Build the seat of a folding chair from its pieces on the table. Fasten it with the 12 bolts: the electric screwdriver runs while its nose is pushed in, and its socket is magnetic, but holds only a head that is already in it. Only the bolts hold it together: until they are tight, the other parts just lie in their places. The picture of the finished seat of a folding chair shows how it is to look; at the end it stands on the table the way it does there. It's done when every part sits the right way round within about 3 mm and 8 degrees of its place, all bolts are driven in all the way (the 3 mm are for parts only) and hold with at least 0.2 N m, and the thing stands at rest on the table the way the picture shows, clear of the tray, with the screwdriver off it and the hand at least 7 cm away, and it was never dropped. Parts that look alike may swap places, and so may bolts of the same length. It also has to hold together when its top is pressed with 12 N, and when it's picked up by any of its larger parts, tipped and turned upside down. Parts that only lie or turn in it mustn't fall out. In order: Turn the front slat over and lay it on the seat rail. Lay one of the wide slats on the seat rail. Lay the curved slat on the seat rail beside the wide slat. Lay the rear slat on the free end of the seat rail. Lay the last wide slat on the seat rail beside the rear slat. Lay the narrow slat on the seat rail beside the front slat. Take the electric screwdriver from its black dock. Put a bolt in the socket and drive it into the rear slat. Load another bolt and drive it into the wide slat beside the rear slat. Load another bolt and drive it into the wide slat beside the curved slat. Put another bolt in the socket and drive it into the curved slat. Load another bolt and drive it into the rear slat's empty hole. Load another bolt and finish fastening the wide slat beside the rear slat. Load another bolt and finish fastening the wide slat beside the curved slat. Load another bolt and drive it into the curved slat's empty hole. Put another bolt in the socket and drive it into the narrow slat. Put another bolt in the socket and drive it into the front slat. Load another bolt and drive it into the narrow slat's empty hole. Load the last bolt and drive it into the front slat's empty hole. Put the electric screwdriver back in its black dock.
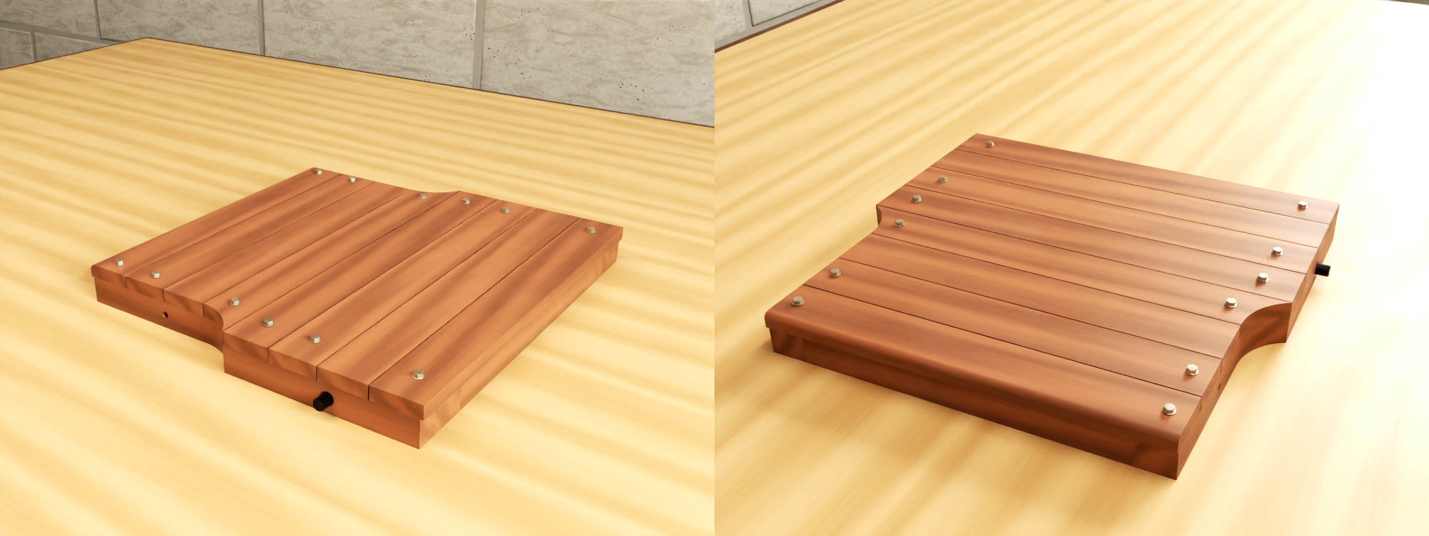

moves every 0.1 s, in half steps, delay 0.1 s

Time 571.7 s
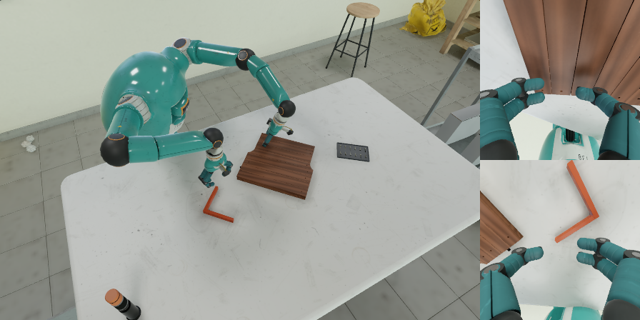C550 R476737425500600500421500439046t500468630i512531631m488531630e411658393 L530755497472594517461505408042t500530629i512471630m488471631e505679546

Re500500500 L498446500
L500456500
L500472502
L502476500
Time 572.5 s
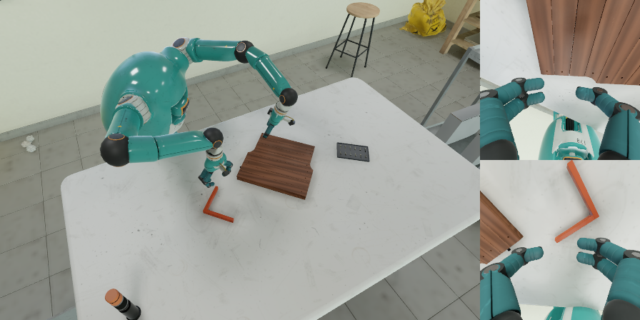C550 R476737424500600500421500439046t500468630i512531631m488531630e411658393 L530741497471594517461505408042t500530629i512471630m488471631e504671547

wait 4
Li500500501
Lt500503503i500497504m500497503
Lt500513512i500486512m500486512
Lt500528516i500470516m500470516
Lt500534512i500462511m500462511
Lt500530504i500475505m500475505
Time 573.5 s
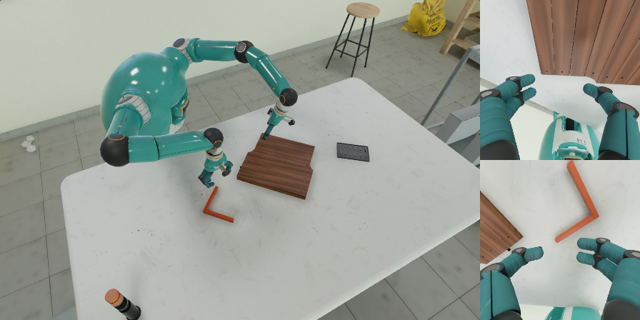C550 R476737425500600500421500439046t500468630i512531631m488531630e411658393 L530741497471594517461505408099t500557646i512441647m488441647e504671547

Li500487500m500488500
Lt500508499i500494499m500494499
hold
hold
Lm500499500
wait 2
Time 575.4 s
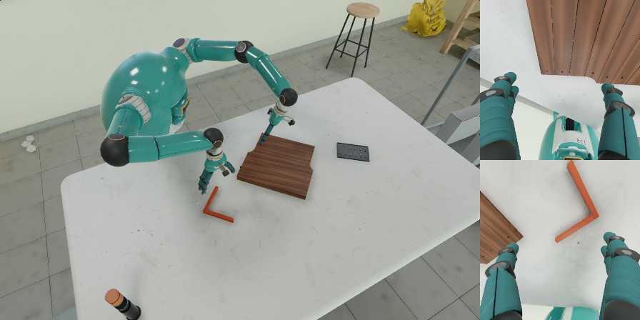C550 R476737424500600500421500439126t500425646i512574647m488574647e411658393 L530741497471594517461505408126t500575645i512426646m488426646e504671547

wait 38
Le507516508
Re500500500 Le512528513
Le512530513
Le510532510
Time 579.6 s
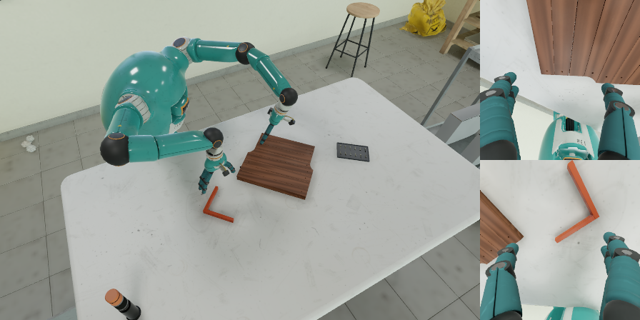C550 R475738425500600500421500439126t500425646i512574647m488574647e411657393 L530741497471594517461505408126t500575645i512426646m488426646e505673548

Le509528508
Le507534506
Le507534506
Le505532503
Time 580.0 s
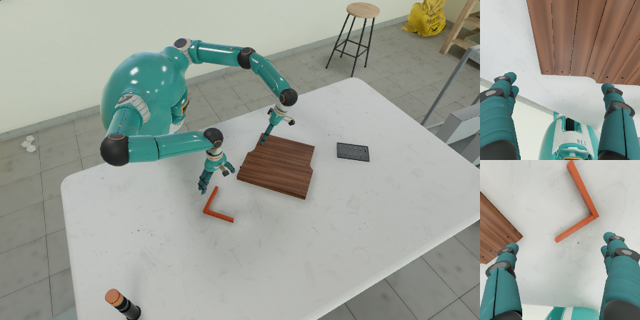C550 R476737425500600500421500439126t500425646i512574647m488574647e411657393 L530741497472594517461505408126t500575645i512426646m488426646e507682551

Le504534501
hold
hold
Le500508498
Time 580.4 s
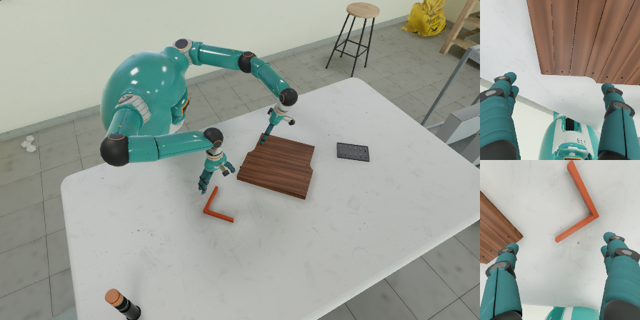C550 R476737425500600500421500439126t500425646i512574647m488574647e411658393 L530741497471594517461505408126t500575645i512426646m488426646e508686551

hold
hold
hold
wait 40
B500500498
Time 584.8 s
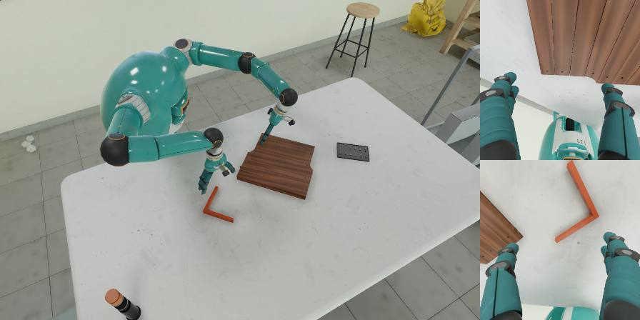C550 R476737425500600500421500439126t500425646i512574647m488574647e411658393 L530741497471594517461505408126t500575645i512426646m488426646e508687551

B500500492
B501500484
B501500475
B501500468
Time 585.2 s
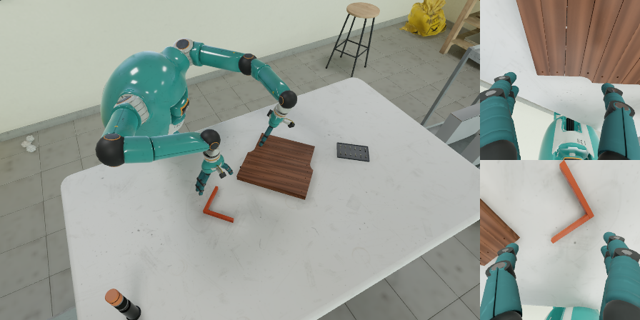C550 R471737421500600500418500442126t500425646i512574647m488574647e405658393 L529741491472594518457505410126t500575645i512426646m488426646e509687546

B501500461
B502499455
B502499448
B502499442
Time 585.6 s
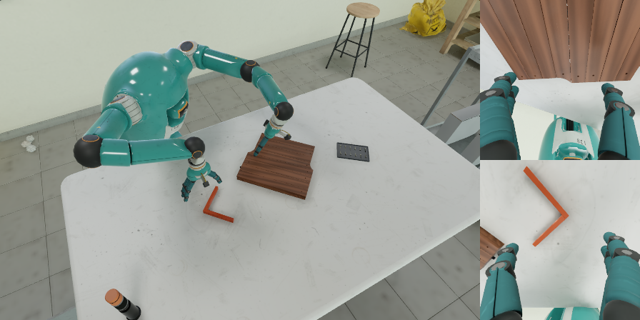C550 R456737411500600500411500454126t500425646i512574647m488574647e387658392 L523741473475594522445505417126t500575645i512426646m488426646e510687530

B502500437
B502500432
B502499427
B503499424
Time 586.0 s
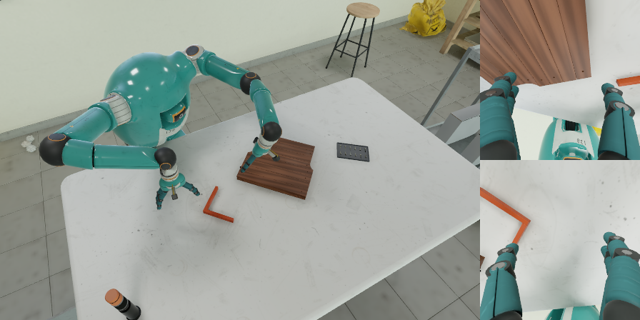C550 R432737400500600500404500473126t500425646i512574647m488574647e360658395 L510741447480594527429505429126t500575645i512426646m488426646e509687505

B503499421
B503500419
B503500418
B503499416
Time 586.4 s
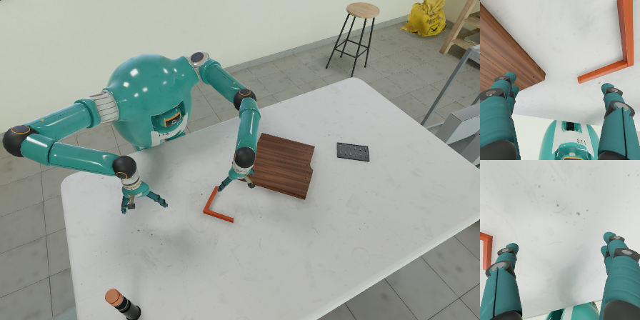C550 R401737394500600500400500497126t500425646i512574647m488574647e330658406 L487741421487594531414505449126t500575645i512426646m488426646e500687477

B503499416
B503499417
B502499419
B502499421
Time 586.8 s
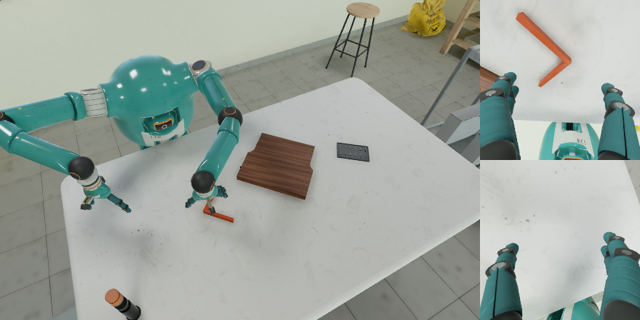C550 R371737395500600500402500519126t500425646i512574647m488574647e308658420 L462741402494594533405505469126t500575645i512426646m488426646e489687457

B503499424
B503500427
B502500431
B502499436
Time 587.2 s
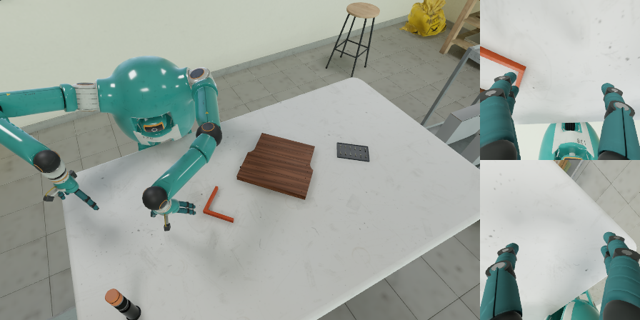C550 R339737404500600500410500543126t500425646i512574647m488574647e282658447 L429741388502594533400505494126t500575645i512426646m488426646e466687432

B502499442
B502500448
B502500454
B501500460
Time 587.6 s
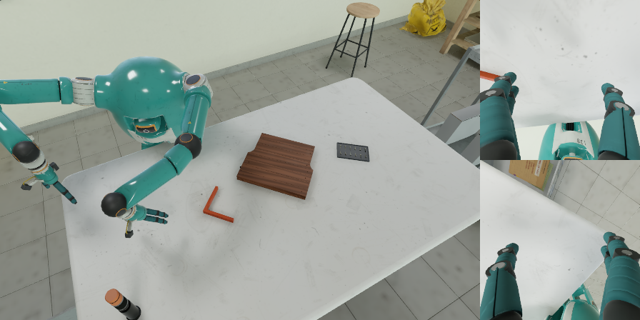C550 R322737412500600500417500556126t500425646i512574647m488574647e273658462 L408741384507594533400505508126t500575645i512426646m488426646e454687423

B501500468
B501499475
B501499483
B500500490
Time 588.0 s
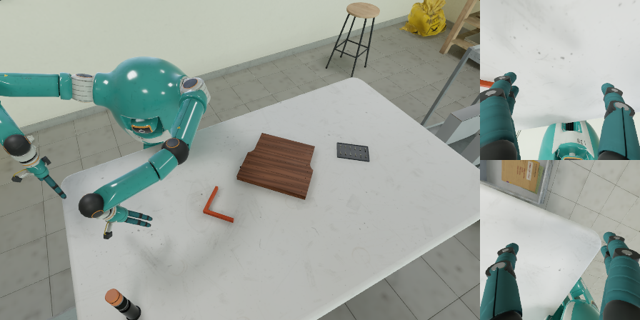C550 R312737419500600500423500563126t500425646i512574647m488574647e267658475 L395741383510594532402505518126t500575645i512426646m488426646e442687417

hold
hold
hold
hold
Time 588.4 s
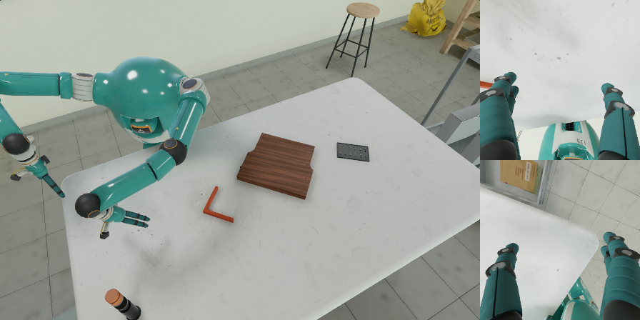C550 R311737420500600500423500564126t500425646i512574647m488574647e267658476 L394741383510594532402505518126t500575645i512426646m488426646e442687416

hold
hold
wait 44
L500500498498498500500t500494500i500506500m500506500
L504496493496492501500t500488500i500513500m500512500
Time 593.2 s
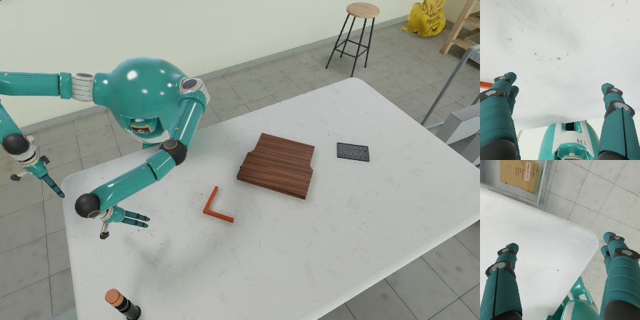C550 R311737420500600500423500564126t500425646i512574647m488574647e267658476 L394741383510594531402505518126t500574646i512428647m488428647e442687416

L507492487489482504500t500489500i500512500m500512500
L512488480480468506500t500490500i500511500m500511500
L516486473474458507500t500493500i500512500m500511500
L520482465471446510500t500494500i500512500m500511500
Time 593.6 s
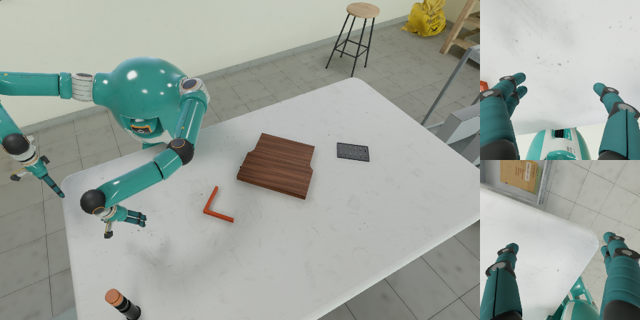C550 R311737420500600500423500564126t500425646i512574647m488574647e267658476 L396739379503597522400503500102t500561646i512442647m488441647e448686416

L522480464468440516500t500495500i500510500m500511500
L525480460467438519500t500494500i500505500m500504500
L525482460471438522500t500493500i500503500m500504500
L523484460474438527500t500498500i500501500m500501500
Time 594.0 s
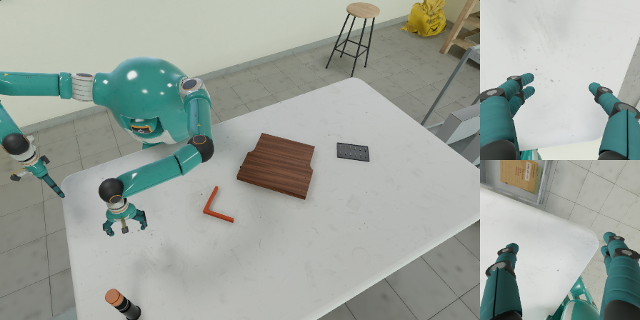C550 R311737420500600500423500564126t500425646i512574647m488574647e267658476 L400735370487599496410487458085t500554646i512452647m488452647e465683417

L521484460477438532500t500493500i500510500m500510500
L521484461480440537500t500480498i500519498m500519498
L521486461481442539500t500469496i500524497m500524497
L523490460482444543500t500503499i500492500m500493500
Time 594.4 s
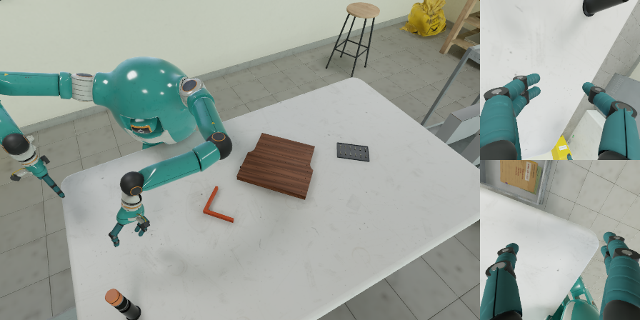C550 R311737420500600500423500564126t500425646i512574647m488574647e267658476 L405731360470589467449456426047t500533645i512470645m488469645e484685422

L523490458486446548500t500514501
L523492458487448550500
L521494460489452553500
L519494459492456558500
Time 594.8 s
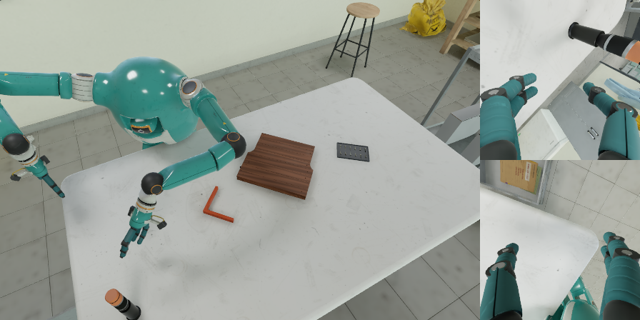C550 R311737420500600500423500564126t500425646i512574647m488574647e267658476 L410729350457571444500438421074t500547646i512455646m488455647e494692428

L521494460493458560500
L521498460495462562500
L519500457494468566500e519566525
L519502457495472569500
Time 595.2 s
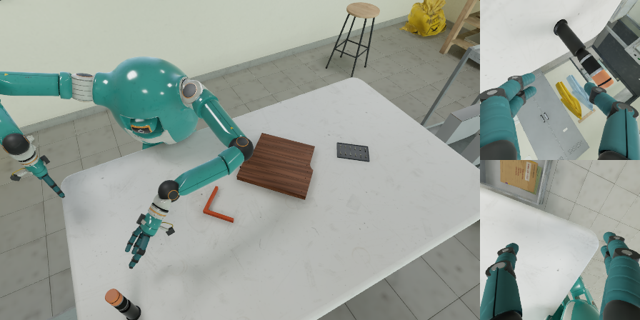C550 R311737420500600500423500564126t500425646i512574647m488574647e267658476 L414727341447545428549447431076t500547646i512454646m488454647e500704433

L519502457497476569500
L519502457497480569500
L518502457498484567500
L511502451498486559500
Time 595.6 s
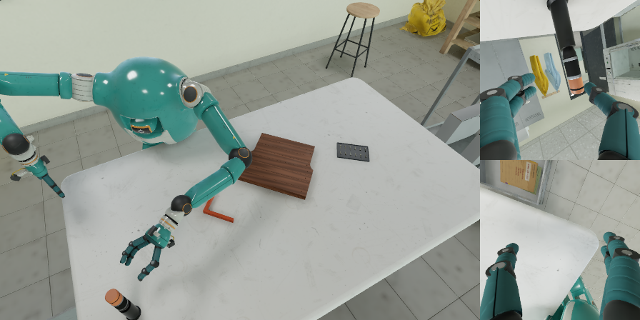C550 R311737420500600500423500564126t500425646i512574647m488574647e267658476 L417727333443520420576475440076t500547646i512454646m488454647e498719437

L501502447498490547500
L487504446500494531500
L478502448498496518500
L472502451
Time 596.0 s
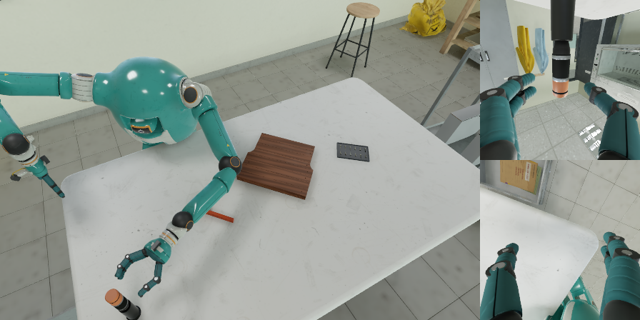C550 R311737420500600500423500564126t500425646i512574647m488574647e267658476 L416727320445501417583500445076t500547646i512454646m488454647e485729434

L473502455500500502500
L479498465
L487498475
L489500485
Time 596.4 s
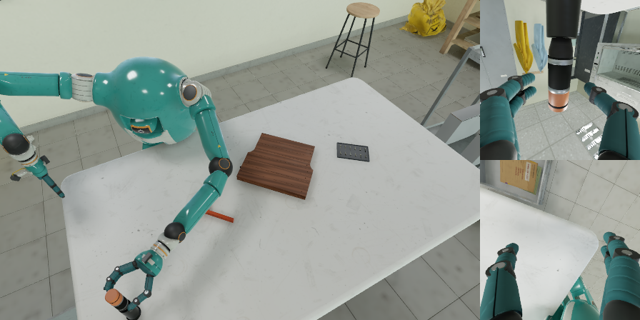C550 R311737420500600500423500564126t500425646i512574647m488574647e267658476 L411727313445500417583500445076t500547646i512454646m488454647e479723428

L491500492
L497500497
L500500498
hold
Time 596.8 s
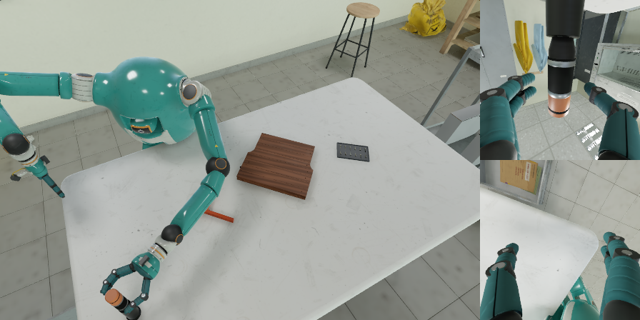C550 R311737420500600500423500564126t500425646i512574647m488574647e267658476 L410727311445500417583500445076t500547646i512454646m488454647e477720426

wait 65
Lt500495500i500505500m500505500
hold
Li500505500m500505500
Lt500496500i500505500m500505500
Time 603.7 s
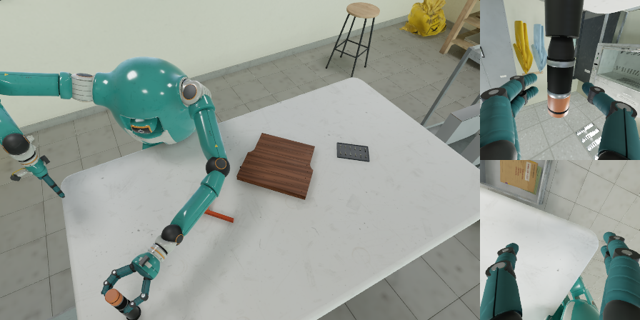C550 R311737420500600500423500564126t500425646i512574647m488574647e267658476 L410727311445500417583500445068t500543646i512458646m488458647e477720426

Lt500496500i500505500m500505500
Lt500495500i500505500m500505500
Lt500495500i500505500m500505500
Lt500495500i500505500m500505500
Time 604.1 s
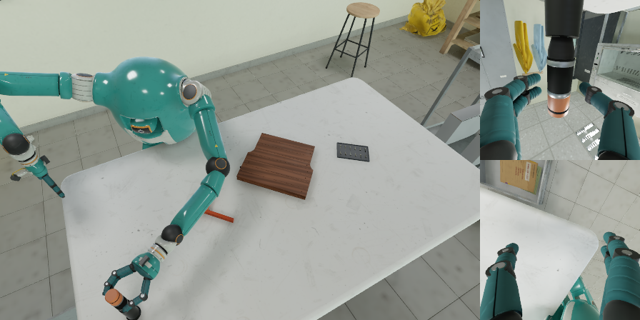C550 R311737420500600500423500564126t500425646i512574647m488574647e267658476 L410727311445500417583500445056t500538646i512464646m488464647e477720426

Lt500495500i500505500m500505500
Lt500495500i500505500m500505500
Lt500495500i500505500m500505500
Lt500494500i500505500m500505500
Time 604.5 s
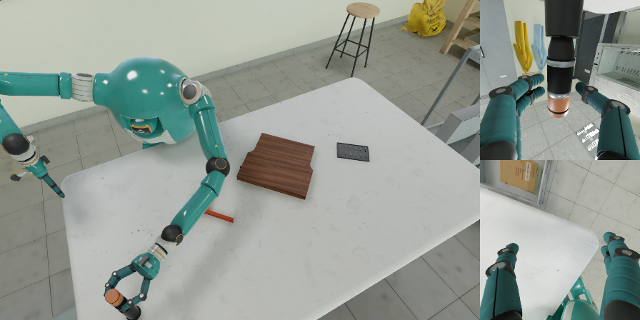C550 R311737420500600500423500564126t500425646i512574647m488574647e267658476 L410727311445500417583500445045t500532646i512470647m488470647e477720426

Lt500494500i500505500m500505500
Lt500494500i500505500m500505500
Lt500494500i500505500m500505500
Lt500494500i500505500m500505500
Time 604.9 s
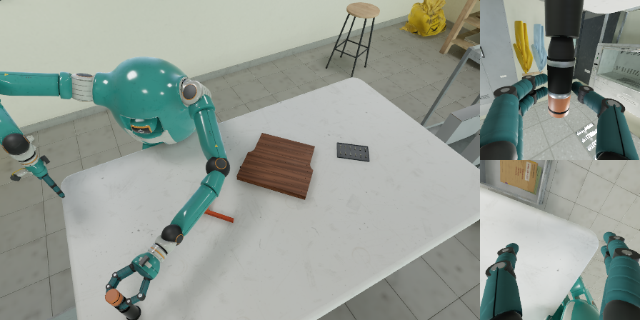C550 R311737420500600500423500564126t500425646i512574647m488574647e267658476 L410727311445500417583500445033t500525646i512475647m488475647e477720426

Lt500490497i500507498m500507498
Lt500478491i500516495m500516495
Lt500468484i500525490m500525490
Lt500469484m500525490
Lt500468484i500526490m500527490
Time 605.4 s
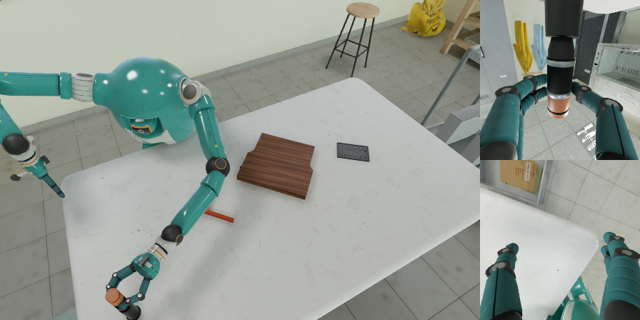C550 R311737420500600500423500564126t500425646i512574647m488574647e267658476 L410727311445500417583500445029t500522645i512476646m488476646e477720426

hold
Lt500469485
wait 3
L500498500
L500494500
R502496498t500507500i500493500m500493500 L500486502
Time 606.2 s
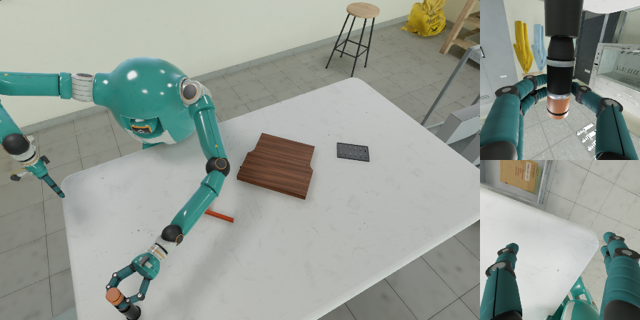C550 R311737420500600500423500564126t500425646i512574647m488574647e267658476 L410727311445501417583500445029t500522645i512476646m488476646e477720426

R509488498498496500500t500512500i500488500m500488500 L500470502
R520476494496490501500t500511499m500489499 L500454502
R531464488493484503500t500509499i500490499m500490499 L498438500
R543454483491480502500t500507500i500490500m500489500 L500430500e510470492
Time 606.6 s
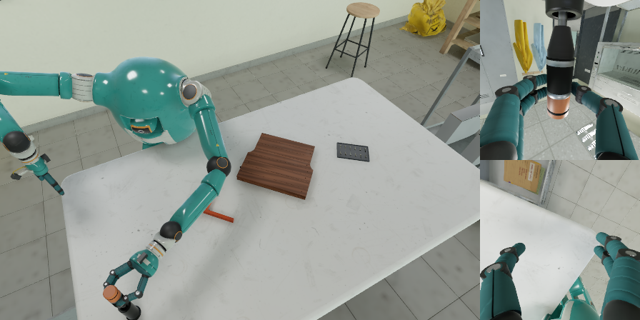C550 R315732418499600497419501558105t500438645i512561647m488560647e268656475 L410718311445501417583500445029t500522645i512476646m488476646e478718426

R555442481489476502500t500506500i500489500m500488500 L500420500
R566434479489472502500t500505500i500489500m500488500 L499420506e514460493
R568432478487470503500t500506500i500489500m500488500 L495426515500504498500
R569432476487470505500t500507500i500489500m500488500 L490442527499508496500
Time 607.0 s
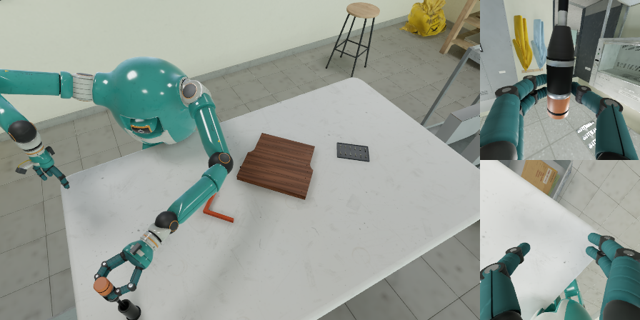C550 R328719413499599488409504541084t500445646i512547647m488546647e274649469 L409702313444501417583500444029t500522645i512476646m488476646e482709424

R568434472487468505500t500509500i500489500m500495500 L482460543497512493500
R570438470486468507500t500509500i500496500m500495500 L473478560498518491500
R571440472486468507500t500509500i500495500m500496500 L465496574496522491500
R575444473486466507500t500509500 L461504584494524490500
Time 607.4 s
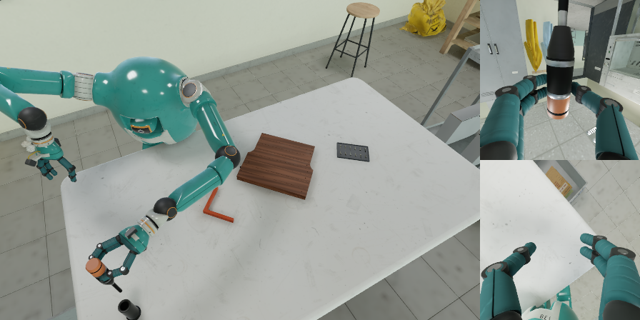C550 R344705407497598478402501518066t500456646i512539647m488538647e284643462 L404697325435502424575494435028t500522645i512476646m488476646e489704426

R578448472486466509500t500501500i500496500m500496500e554482460 L461510588492526490500
R580452470485466511500t500509499i500490499m500490499e557492455 L461508588490528492500
R582458471485464513500t500518496i500484497m500484497 L459512587489526494500i500526490
R577464474485466513500t500502500i500502500m500502500 L459514587489526496500
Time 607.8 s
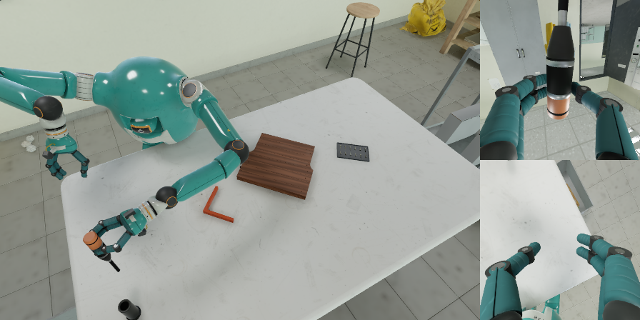C550 R361694400497594467401493491044t500467645i512528646m488528646e296639454 L395699344422503438561484423028t500522645i512476646m488476646e496702430

R568468478485470511500 L456514589486526499500t500470485
R555476481488476510500 L459516587484524501500
R540486484492484507500 L459520585484524501500
R525490489495490505500t500499500m500502500 L461520586483524502500
